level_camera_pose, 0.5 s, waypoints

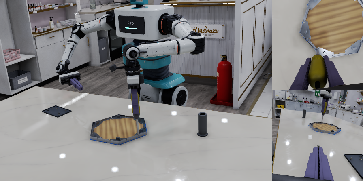R -380 641 1912, 57 24 -79, -81 0 -58, 2. L -43 583 1388, 1 100 -1, -1 1 100, 34. Base. Camera 721, -2 34 94, 100 7 0
R405660728557524421419500442002 L489646597501600499499501600034 B500500500

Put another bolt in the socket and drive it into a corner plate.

R405660728557524421419500442000 L489645597500600500499500600024
